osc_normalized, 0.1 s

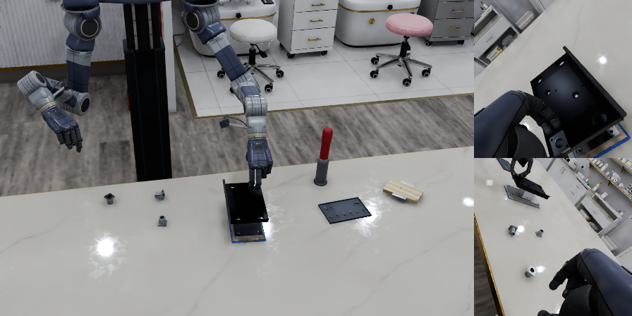R 423 -270 163, 14 11 -98, 75 63 18, 18, tips 15 24 125, 15 70 125, 6 44 74, -10 40 66, -21 39 59. L 628 286 100, -1 0 -100, -100 9 1, 33, tips 15 -23 124, 23 -72 125, 6 -71 125, -10 -42 60, -21 -40 54. Base. Camera 1972 -73 1149, -80 18 -57, 21 98 2

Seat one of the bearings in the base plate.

[0.000, 0.000, 0.000, 0.000, 0.000, 0.000, 0.63, 0.000, 0.000, 0.000, 0.000, 0.000, 0.000, 0.000, 0.000, 0.000, 0.000, 0.000, 0.000, 0.000, 0.000, 0.000, 0.000, 0.000, 0.012, 0.000, 0.000, 0.000, 0.13, 0.000, 0.000, 0.000, 0.000, -0.008, 0.000, 0.000, 0.000, 0.000, 0.000, 0.006, 0.013, 0.000, 0.000, 0.013, 0.000, 0.000, 0.000]
